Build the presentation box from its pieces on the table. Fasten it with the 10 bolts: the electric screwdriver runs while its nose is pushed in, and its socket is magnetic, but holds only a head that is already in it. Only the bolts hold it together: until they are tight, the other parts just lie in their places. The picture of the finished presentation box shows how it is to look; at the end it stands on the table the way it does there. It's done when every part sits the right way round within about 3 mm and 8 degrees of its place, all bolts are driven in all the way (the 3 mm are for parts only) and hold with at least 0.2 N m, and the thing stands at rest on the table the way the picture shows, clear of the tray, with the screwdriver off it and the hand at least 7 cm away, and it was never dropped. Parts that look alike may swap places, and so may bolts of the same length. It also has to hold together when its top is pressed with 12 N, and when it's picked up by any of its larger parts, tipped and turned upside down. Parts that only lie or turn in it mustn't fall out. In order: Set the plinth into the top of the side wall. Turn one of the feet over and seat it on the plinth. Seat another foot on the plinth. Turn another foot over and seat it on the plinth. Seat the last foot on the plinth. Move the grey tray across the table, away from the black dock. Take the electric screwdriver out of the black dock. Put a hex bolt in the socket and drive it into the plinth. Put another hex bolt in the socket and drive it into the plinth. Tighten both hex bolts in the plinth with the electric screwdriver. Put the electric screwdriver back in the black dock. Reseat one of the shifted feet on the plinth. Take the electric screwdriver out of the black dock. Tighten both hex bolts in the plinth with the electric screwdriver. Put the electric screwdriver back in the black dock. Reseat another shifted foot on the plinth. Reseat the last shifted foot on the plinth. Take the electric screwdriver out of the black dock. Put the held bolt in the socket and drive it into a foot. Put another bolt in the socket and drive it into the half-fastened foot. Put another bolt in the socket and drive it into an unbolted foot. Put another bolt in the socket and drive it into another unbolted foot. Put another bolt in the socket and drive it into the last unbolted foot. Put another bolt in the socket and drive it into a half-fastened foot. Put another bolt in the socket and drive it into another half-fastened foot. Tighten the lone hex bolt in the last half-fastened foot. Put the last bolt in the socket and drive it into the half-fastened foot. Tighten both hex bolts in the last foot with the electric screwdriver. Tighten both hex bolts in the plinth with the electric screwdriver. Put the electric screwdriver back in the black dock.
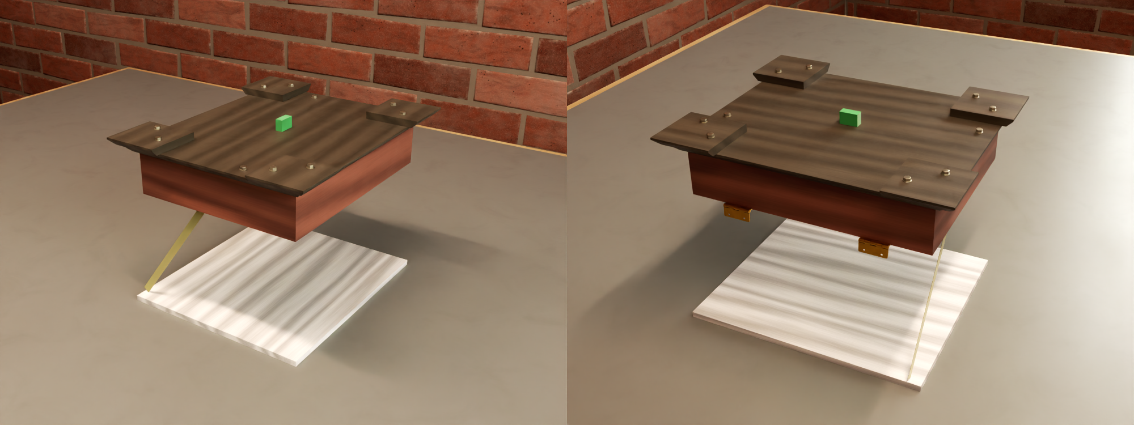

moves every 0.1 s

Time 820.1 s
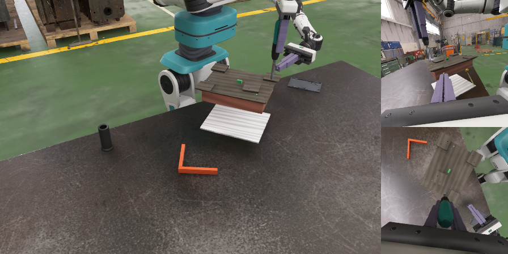C537 R577622524499600500508500600027e506574513 L588657558427514434433501574002e626632676

hold
hold
R500499500
hold
